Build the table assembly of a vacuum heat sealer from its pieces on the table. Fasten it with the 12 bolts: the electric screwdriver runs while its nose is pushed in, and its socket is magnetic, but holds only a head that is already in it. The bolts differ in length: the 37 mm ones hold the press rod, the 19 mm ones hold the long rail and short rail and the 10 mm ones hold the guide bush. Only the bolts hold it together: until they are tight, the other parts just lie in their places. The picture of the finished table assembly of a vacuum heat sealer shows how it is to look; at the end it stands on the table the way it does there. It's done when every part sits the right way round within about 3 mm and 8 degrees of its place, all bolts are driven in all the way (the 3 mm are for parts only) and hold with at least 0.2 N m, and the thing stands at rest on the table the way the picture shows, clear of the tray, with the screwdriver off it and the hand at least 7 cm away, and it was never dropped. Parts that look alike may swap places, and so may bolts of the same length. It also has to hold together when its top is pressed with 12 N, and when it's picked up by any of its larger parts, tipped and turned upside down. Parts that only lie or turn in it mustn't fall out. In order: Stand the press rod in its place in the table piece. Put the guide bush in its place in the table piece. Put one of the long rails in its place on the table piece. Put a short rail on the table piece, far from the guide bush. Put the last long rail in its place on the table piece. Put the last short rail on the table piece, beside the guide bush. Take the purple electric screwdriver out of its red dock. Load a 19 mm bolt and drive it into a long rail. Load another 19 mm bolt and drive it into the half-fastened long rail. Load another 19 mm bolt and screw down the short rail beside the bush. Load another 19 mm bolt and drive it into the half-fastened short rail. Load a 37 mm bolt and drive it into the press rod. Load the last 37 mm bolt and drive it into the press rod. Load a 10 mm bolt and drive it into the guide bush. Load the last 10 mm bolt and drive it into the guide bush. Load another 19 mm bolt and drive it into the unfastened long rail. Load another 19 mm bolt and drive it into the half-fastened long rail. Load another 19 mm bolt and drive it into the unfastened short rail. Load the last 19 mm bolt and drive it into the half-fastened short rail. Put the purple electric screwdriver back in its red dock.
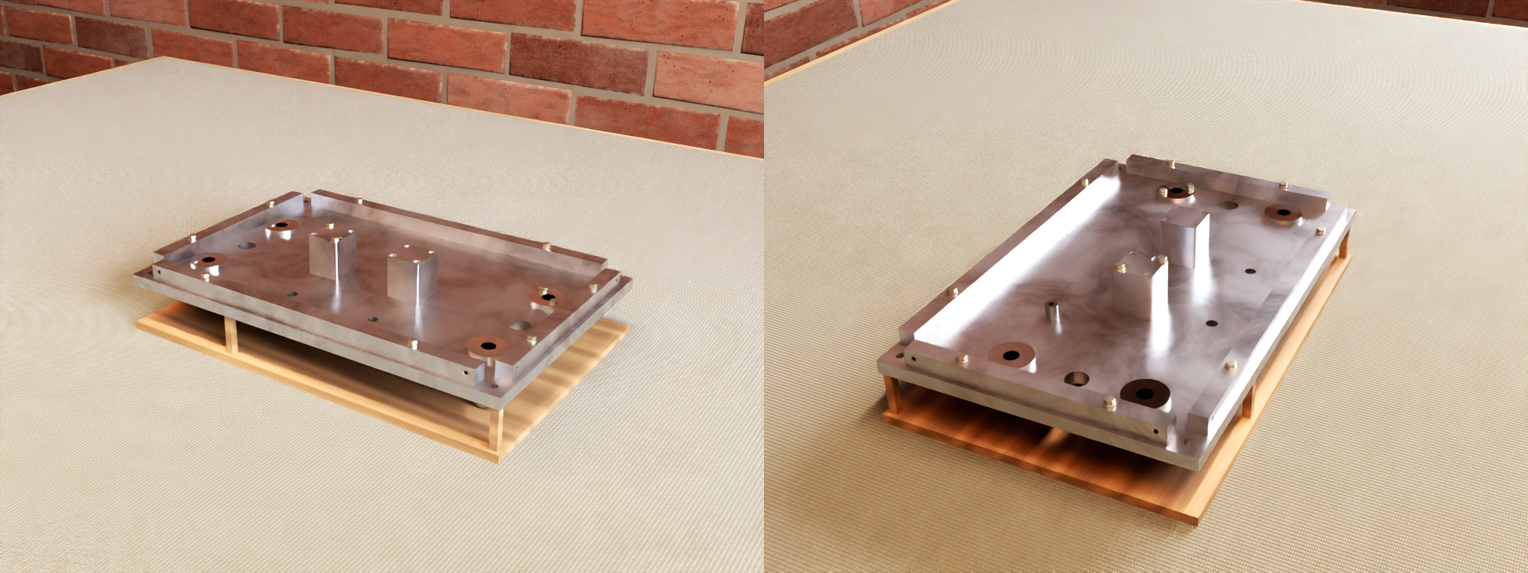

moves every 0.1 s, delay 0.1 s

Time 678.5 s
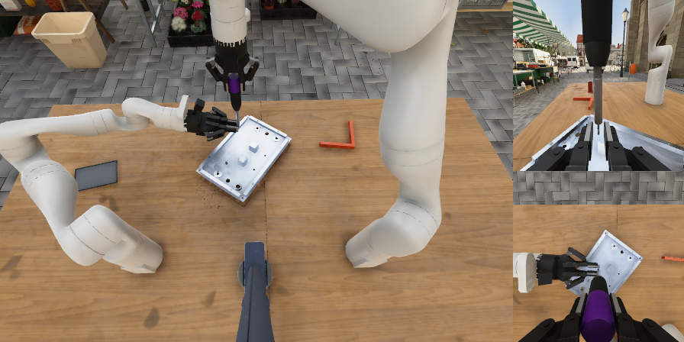C560 R484623385499600502600501503031e544541332 L481665386599511494494500400015e334643352

L488499501
L479498501500500501500
R499499499 L467496501499499506500
R497501496 L460495498497500511500
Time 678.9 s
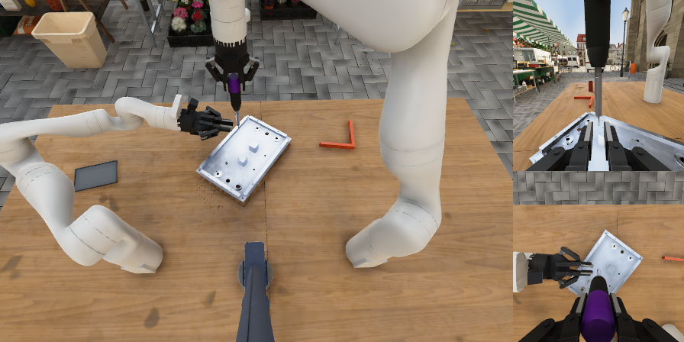C560 R484623385499600502600501503031e544541332 L472664386599515495495499400015e329638347

R493503491 L458494497496499517500
R488505486 L459495496495499521500
R485506481 L460494495495498523500
R484508477 L461494495495497524500
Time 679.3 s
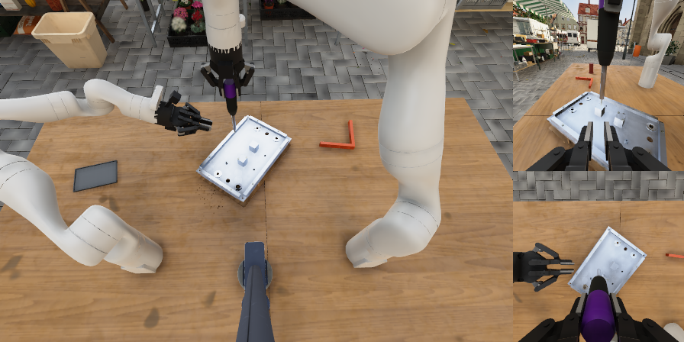C560 R480625380499600502600501503031e542541330 L454661384591540496499491400015e327604337

R481509473 L460492495495497525500
R479509470 L459492495496497527500
R476511468 L456492495496495528500
R474512468 L455491493496494529500
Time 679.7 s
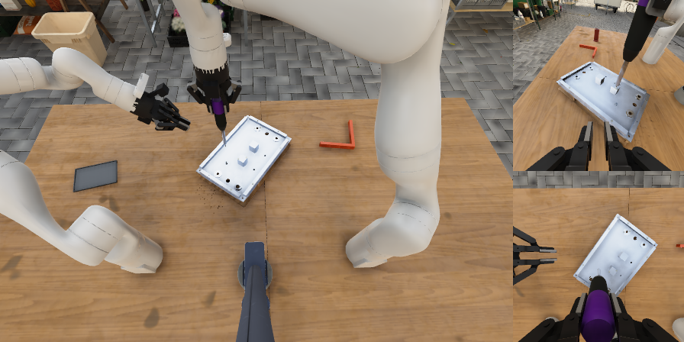C560 R471629368499600502600501503031e538540326 L437658382571571497510486401015e340568325

R474514467 L451491493496493531500
R475516468 L450490493497493533500
R481517473 L449490494497492533500
R487518480 L450490495498492532500
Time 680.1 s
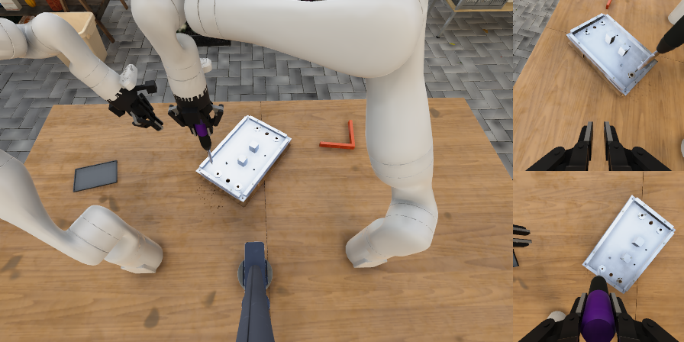C560 R461637354500600502600500503031e532542322 L416654379533594499527489404015e365542314

R493515489 L457490496500493528500
R497513495 L468491497501494522500
R500508499 L480494498501496514500
R500503500 L489497499500498508500
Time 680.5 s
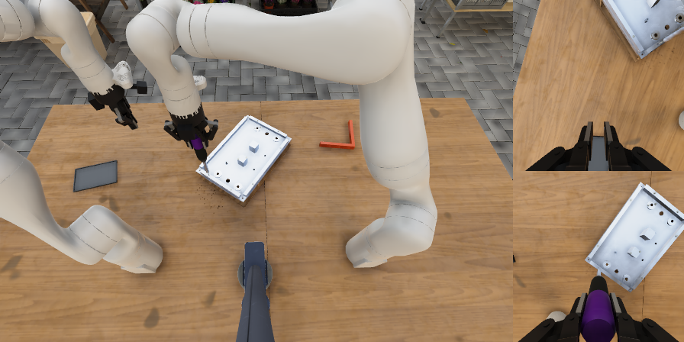C560 R459642352499600502600501503031e530543321 L402650377503600501537499407015e382534310

R500501500 L496499499
hold
L500500500
hold
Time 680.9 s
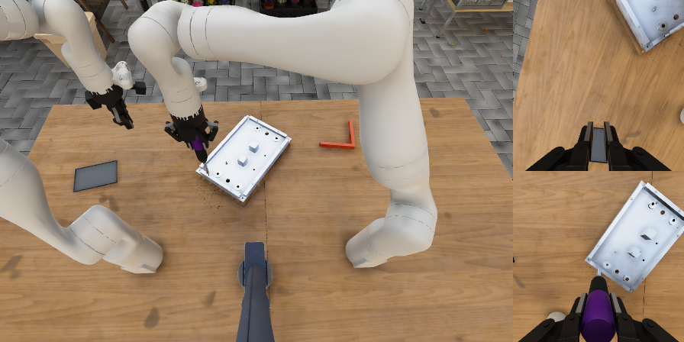C560 R459643352499600502600501503031e530543321 L400650377500600500538500407015e383533310

hold
hold
hold
hold
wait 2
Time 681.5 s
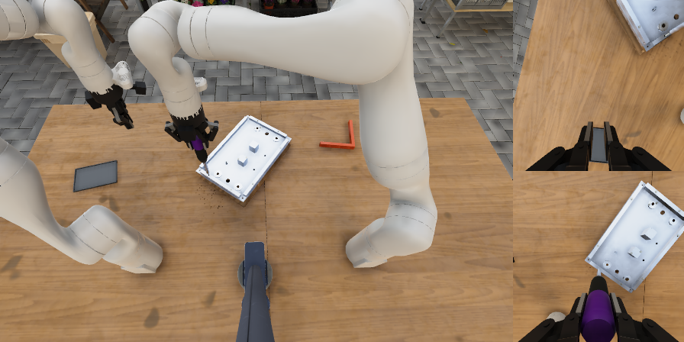C560 R459643352499600502600501503031e530543321 L400650377500600500538500407015e383533310

hold
hold
hold
hold
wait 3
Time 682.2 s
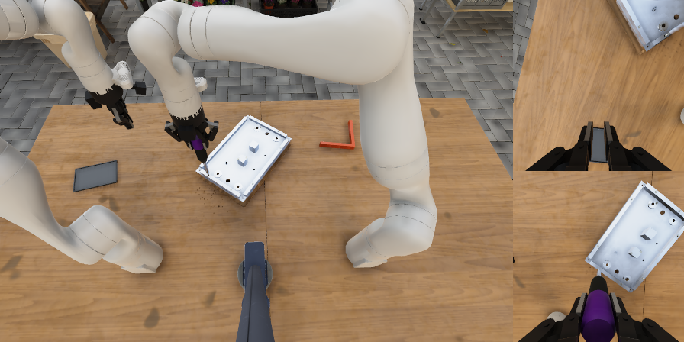C560 R459643352499600502600501503031e530543321 L400650377500600500538500407015e383533310

hold
hold
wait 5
R500500500
R500501500
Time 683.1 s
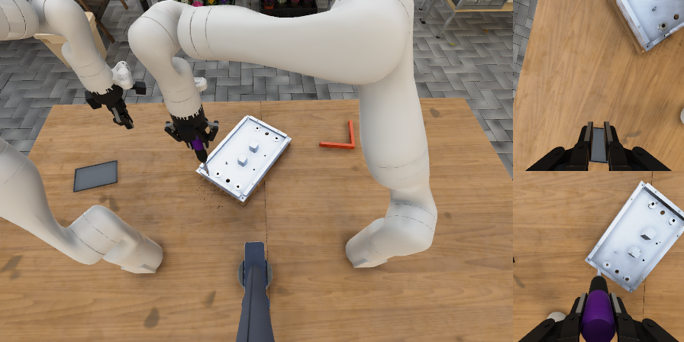C560 R459643352499600502600501503031e530543321 L400650377500600500538500407015e383533310

R501502500
R500502500
R500502500
R500503500
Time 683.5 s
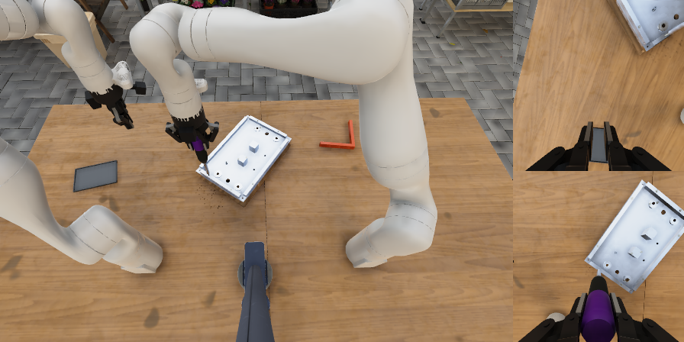C560 R459644352499600502600501503031e530543322 L400650377500600500538500407015e383533310

R501504500
R500504499
R500503499
R500502500
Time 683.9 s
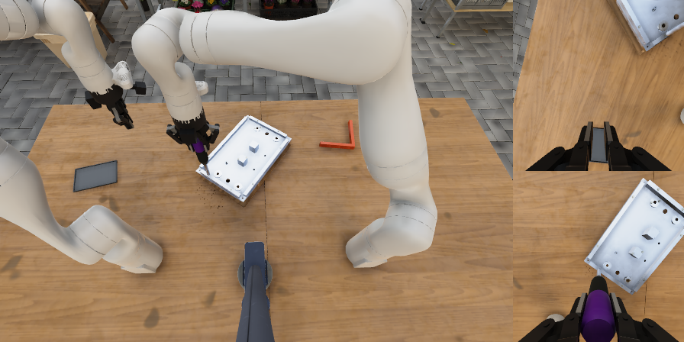C560 R459646351499600502600501503031e530543322 L400650377500600500538500407015e383533310

R500501500
R500501500
R500501500
R500501500
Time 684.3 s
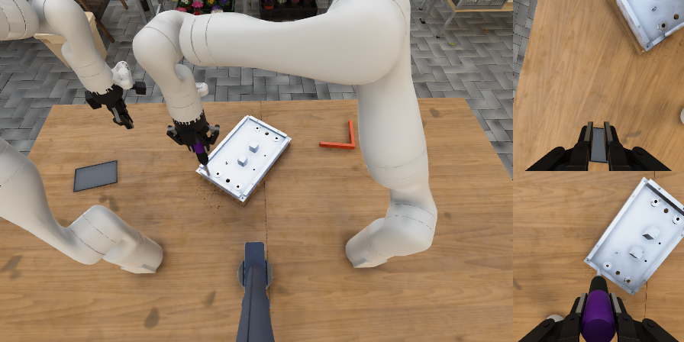C560 R459647351499600502600501503031e530544322 L400650377500600500538500407015e383533310

R500499500
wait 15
R500500500
R500503500
R500506500
R500508499
hold
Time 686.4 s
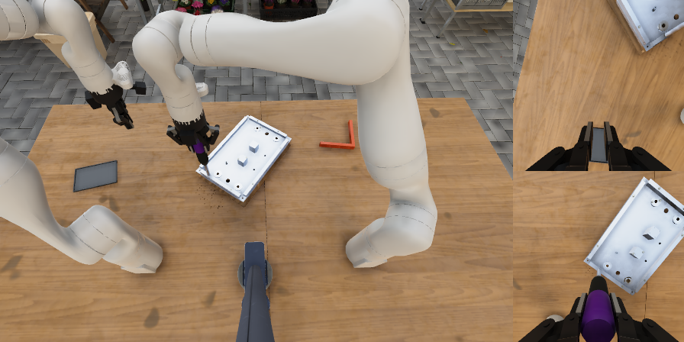C560 R459647352499600502600501503031e529544322 L400650377500600500538500407015e383533310

hold
R501506500
hold
hold
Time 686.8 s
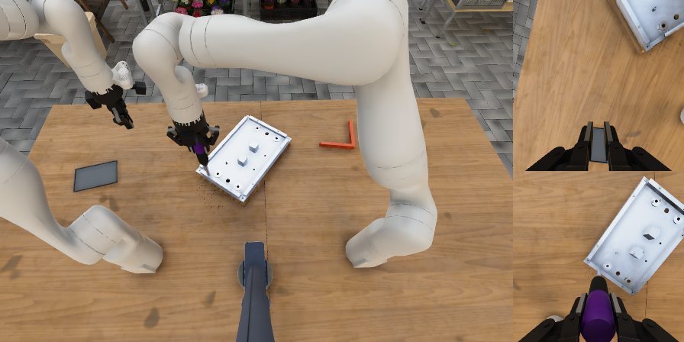C560 R459647352499600502600501503031e529544322 L400650377500600500538500407015e383533310

hold
hold
hold
hold
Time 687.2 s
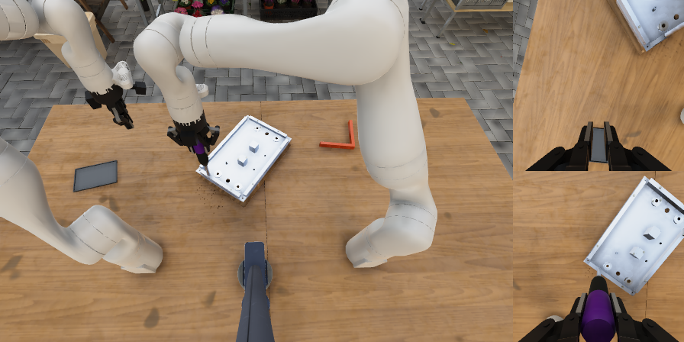C560 R459647352499600502600501503031e529544322 L400650377500600500538500407015e383533310

hold
R500506499
hold
R500507500
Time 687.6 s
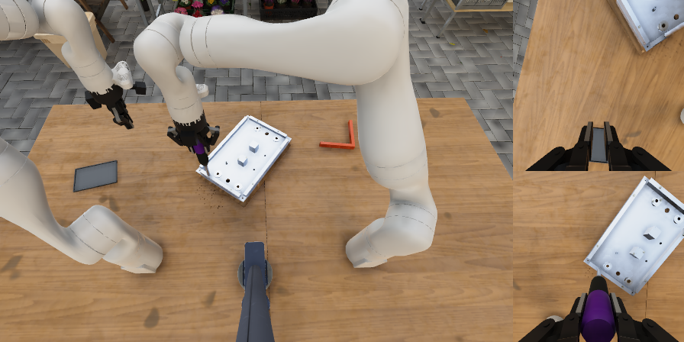C560 R459648351499600502600501503031e529544322 L400650377500600500538500407015e383533310

hold
hold
hold
R501506499
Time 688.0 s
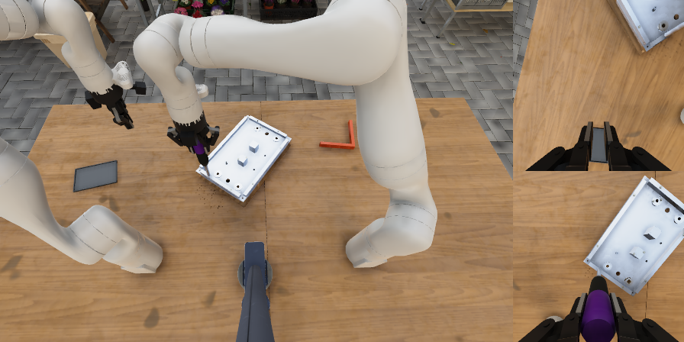C560 R459648352499600502600500503031e529544322 L400650377500600500538500407015e383533310

hold
hold
R500506500
hold
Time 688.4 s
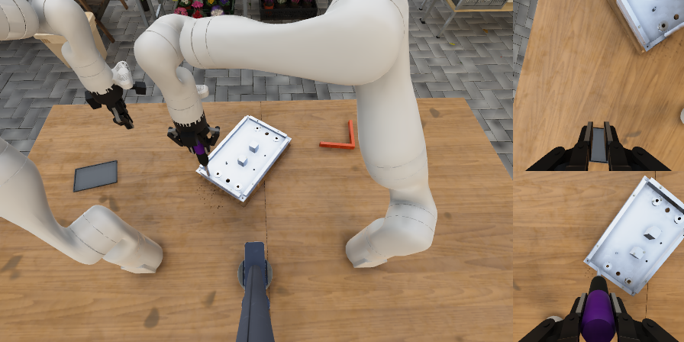C560 R459648351499600502600501503031e529544322 L400650377500600500538500407015e383533310

hold
hold
hold
R501506499
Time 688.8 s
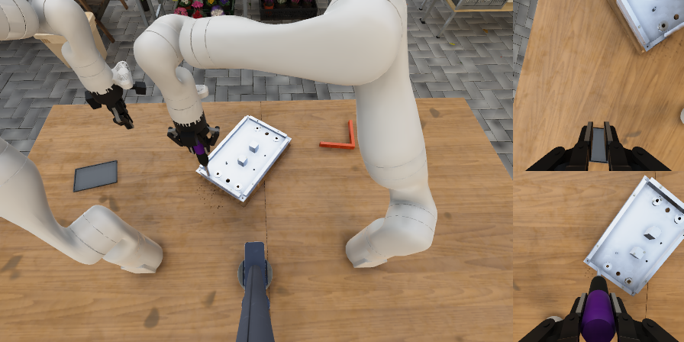C560 R459648352499600502600501503031e529544322 L400650377500600500538500407015e383533310

hold
hold
R500506500
R500507500
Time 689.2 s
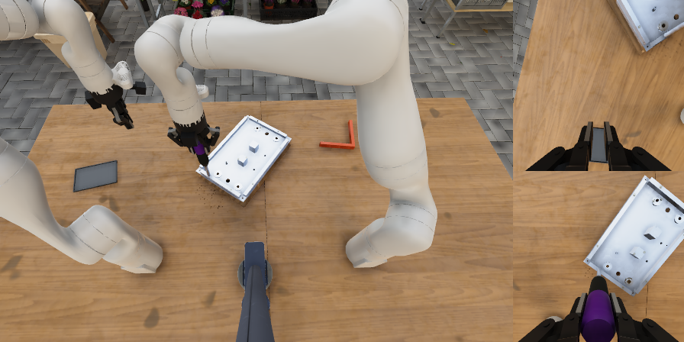C560 R459648351499600502600501503031e529544322 L400650377500600500538500407015e383533310

hold
hold
hold
hold
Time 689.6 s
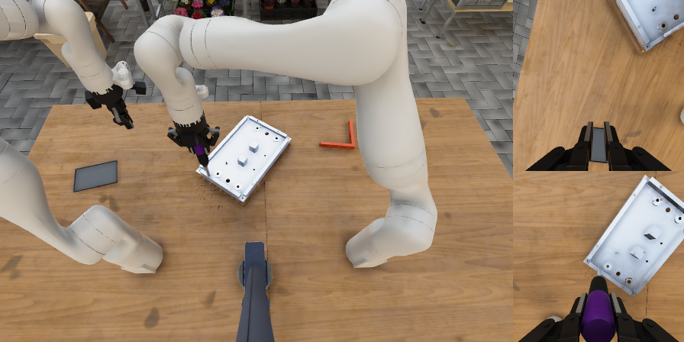C560 R459648352499600502600501503031e529544322 L400650377500600500538500407015e383533310

R501507500
hold
hold
hold
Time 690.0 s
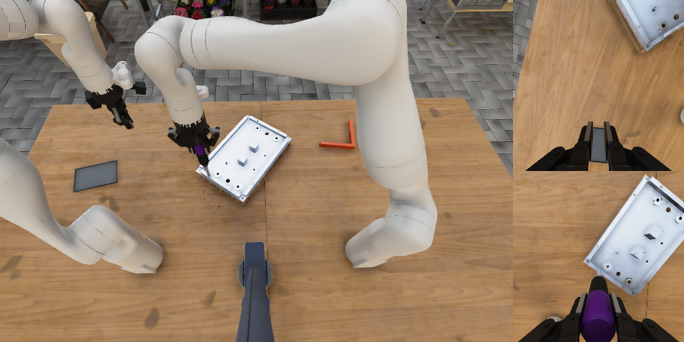C560 R459649352499600502600501503031e529544322 L400650377500600500538500407015e383533310

hold
R500507499
hold
hold
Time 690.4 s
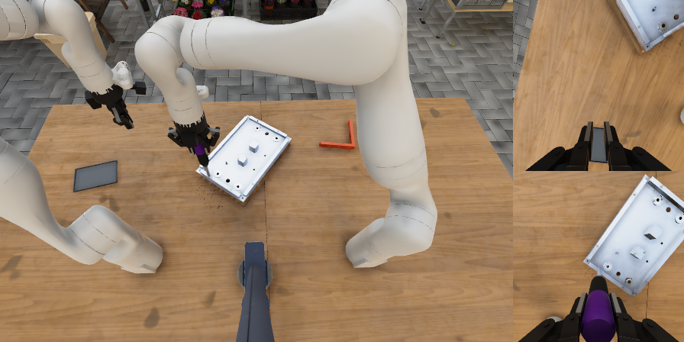C560 R459649352499600502600501503031e529544322 L400650377500600500538500407015e383533310

R501507500
hold
R501507500
hold
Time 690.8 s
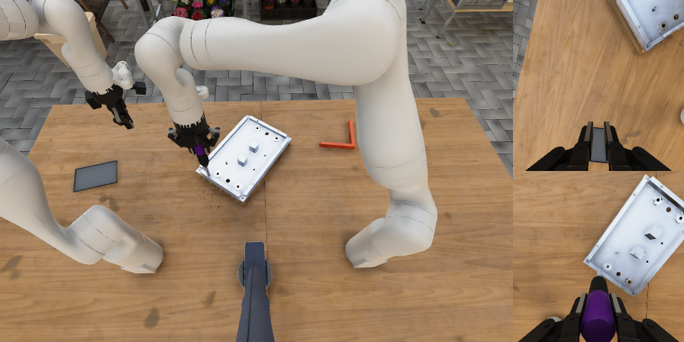C560 R459649352499600502600501503031e529544322 L400650377500600500538500407015e383533310

hold
R500507500
R501508500
hold
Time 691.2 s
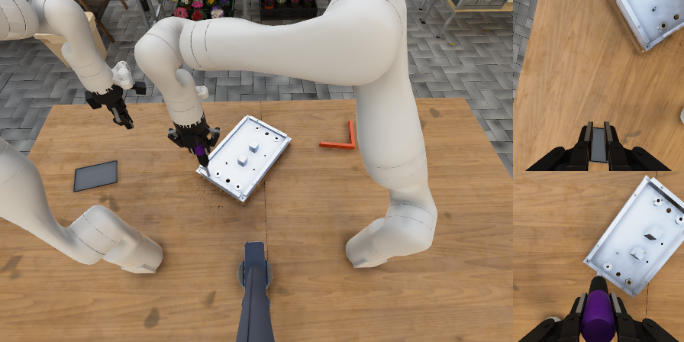C560 R459649352500600502600500503031e529544322 L400650377500600500538500407015e383533310

hold
hold
hold
hold
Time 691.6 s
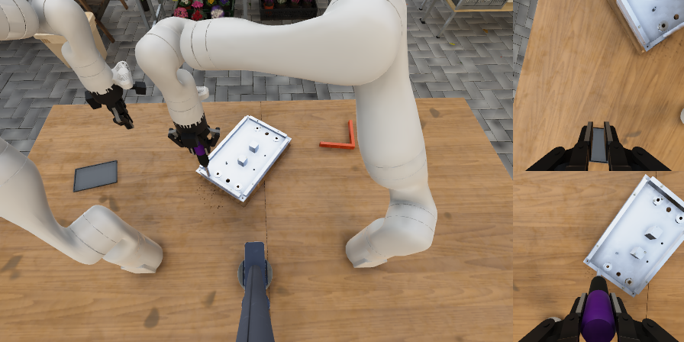C560 R459649352499600502600501503031e529544322 L400650377500600500538500407015e383533310

hold
hold
hold
hold
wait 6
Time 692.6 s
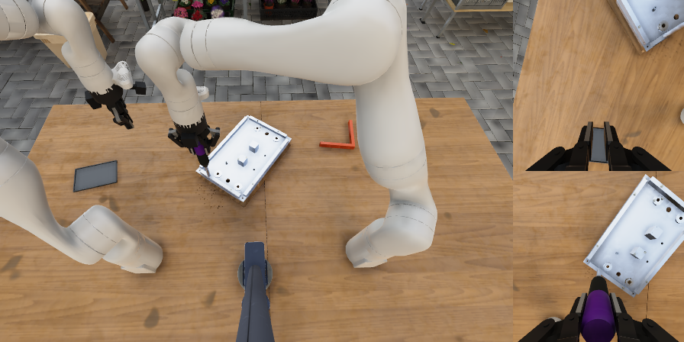C560 R459649352499600502600501503031e529544322 L400650377500600500538500407015e383533310

Re497501497
hold
hold
hold
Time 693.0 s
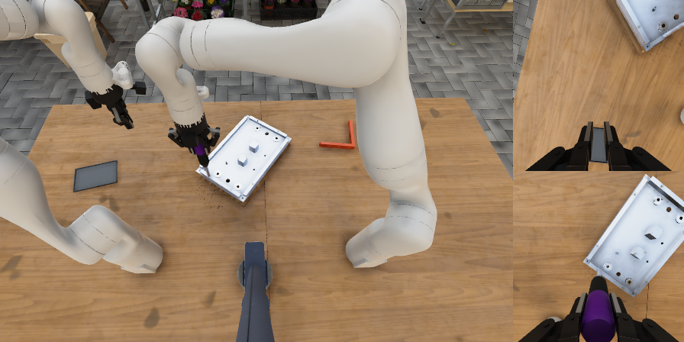C560 R459649352499600502600501503031e529544321 L400650377500600500538500407015e383533310

hold
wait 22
R500506499
R500505500
R501500500
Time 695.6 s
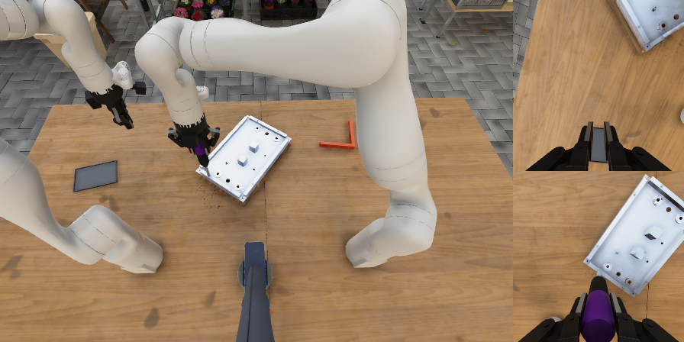C560 R459649352499600502600500503031e528544321 L400650377500600500538500407015e383533310

R501494499
R503486500
R506477501
R514473504
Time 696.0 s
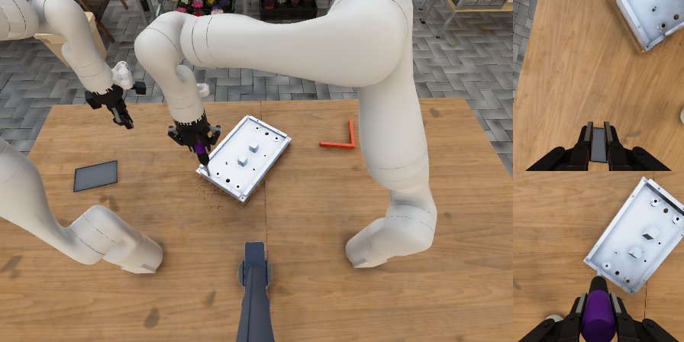C560 R460644352499600502600501503031e531542320 L400650377500600500538500407015e383533310

R525479507
R537486510
R545492512
R550495512
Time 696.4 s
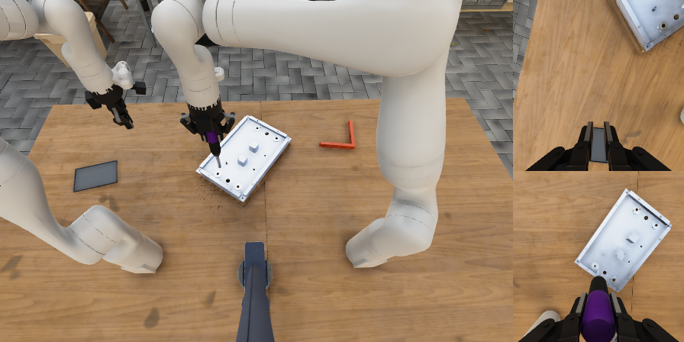C560 R474638355499600502600501503031e542536319 L400650377500600500538500407015e383533310

R552494512
R553494513
R553495513
R553495513
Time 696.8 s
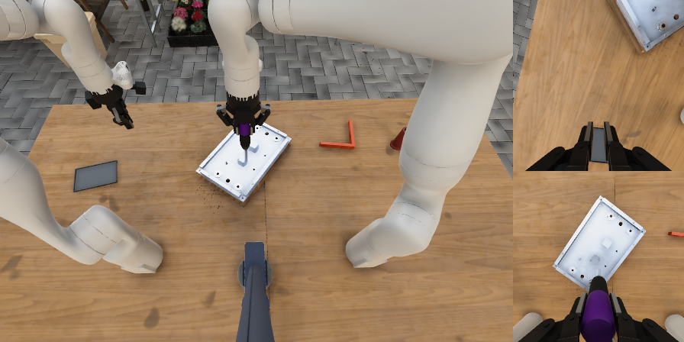C560 R497636361499600502600501503031e557531315 L400650377500600500538500407015e383533310

R553494512
R552494511
R551495511
R552496511
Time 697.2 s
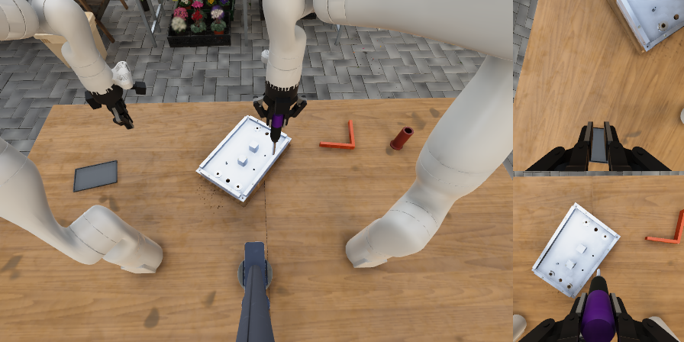C560 R518634366499600502600501503031e569528309 L400650377500600500538500407015e383533310

R553496512
R552495512
R551495512
R551497512
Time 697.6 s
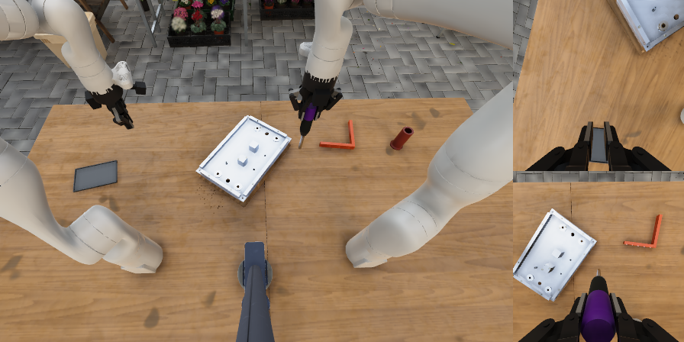C560 R541632371499600502600501503031e576526304 L400650377500600500538500407015e383533310

R551498512
R552498512
R552496512
R553495512
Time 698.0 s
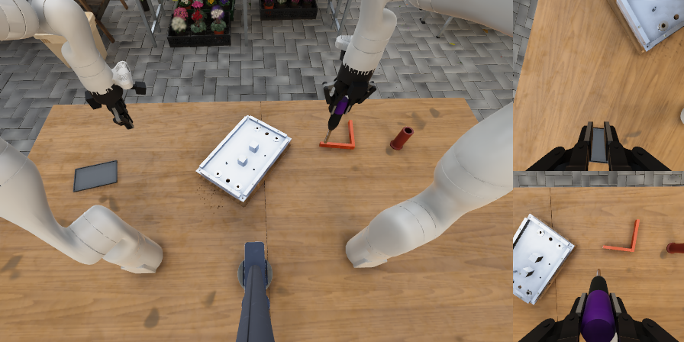C560 R562632376499600502600501503031e578526302 L400650377500600500538500407015e383533310

R552495513
R553495513
R553495512
R553495511
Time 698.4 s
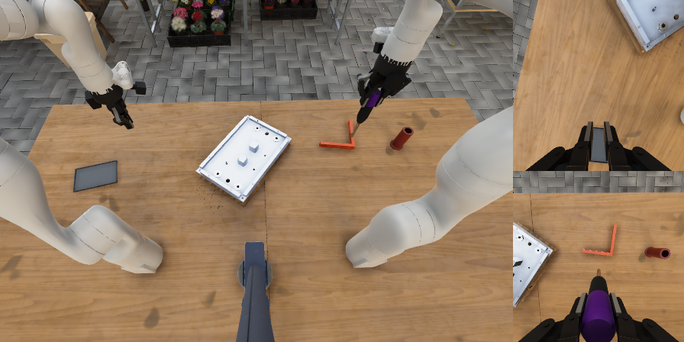C560 R585629382499600502600501503031e580526305 L400650377500600500538500407015e383533310

R552497511
R552497512
R551496514
R550495514
